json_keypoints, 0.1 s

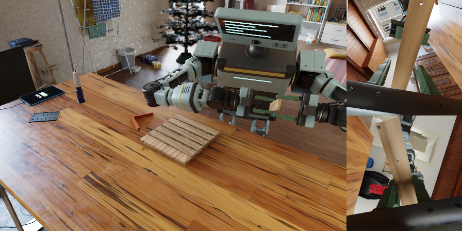R 425 80 323, 1 100 0, -51 1 86, 36. L 478 99 356, -1 -100 0, 51 -1 -86, 56. Base. Camera 1366 -21 818, -81 -25 -53, -30 96 1
{"right": {"points": [424.0, -39.9, 323.7, 439.1, 80.0, 299.6, 410.8, 80.3, 347.3]}, "left": {"points": [479.0, 218.6, 355.1, 497.8, 98.3, 322.8, 458.6, 98.8, 388.3]}, "base": [0.0, 0.0, 0.000]}

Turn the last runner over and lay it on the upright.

{"right": {"points": [423.9, -39.9, 323.8, 436.6, 80.0, 303.8, 413.2, 80.3, 343.3]}, "left": {"points": [479.0, 218.6, 355.0, 487.5, 98.5, 339.9, 468.8, 98.7, 371.1]}}
